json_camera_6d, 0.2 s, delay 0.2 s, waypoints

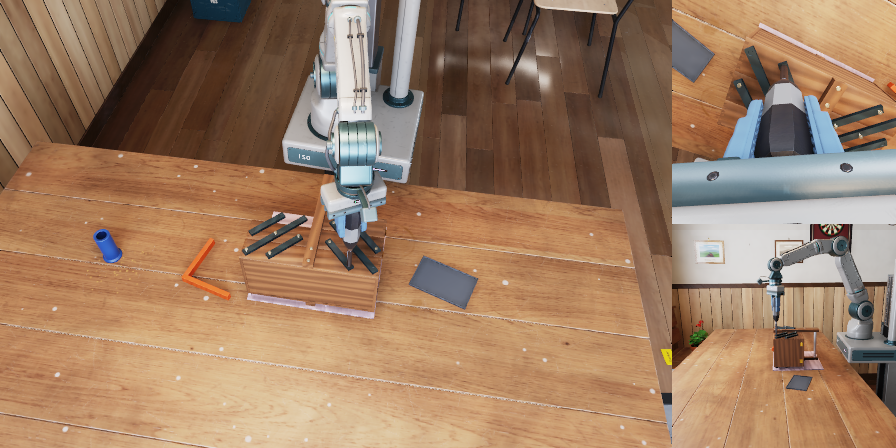R 31 6 1067, -1 61 80, -94 27 -21, 34. Base. Camera 1937, 0 -60 -80
{"arm": {"position": [0.031, 0.006, 1.067], "rotation": [0.342, 0.750, -0.566, -0.940, 0.267, -0.215], "gripper": 0.034}, "base": [0.000, 0.000, 0.000]}

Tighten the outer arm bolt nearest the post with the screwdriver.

{"arm": {"position": [-0.009, -0.037, 1.061], "rotation": [0.337, 0.752, -0.566, -0.941, 0.263, -0.210], "gripper": 0.024}, "base": [0.000, 0.000, 0.000]}
